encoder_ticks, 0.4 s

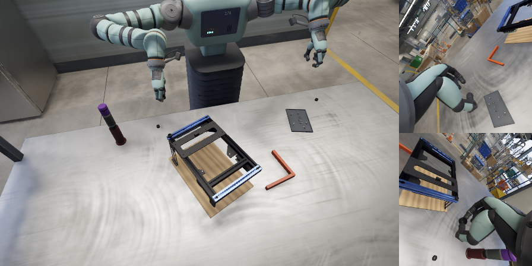R joints 55 90 -38 126 89 -92 97, 485 -327 221, 0 0 -100, 97 -26 0, 6, tips 15 25 91, 15 50 91, 6 36 58. L joints 88 81 -57 118 102 -93 88, 521 241 302, 0 0 -100, -100 0 0, 16, tips 14 -19 91, 14 -59 92, 6 -37 62. Torso joints 208. Base. Camera 1114 -291 744, -63 10 -77, 20 98 -4
2674,3067,1614,3481,3060,1001,3157,6,15,25,91,15,50,91,6,36,58,3046,2973,1395,3387,3204,984,3048,16,14,-19,91,14,-59,92,6,-37,62,208,0,0,2048

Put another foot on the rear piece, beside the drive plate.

2765,2868,1515,3444,3007,849,3301,3,15,27,90,15,47,90,6,36,58,3046,2974,1396,3388,3204,985,3048,16,14,-19,91,14,-59,92,6,-36,61,209,0,0,2048
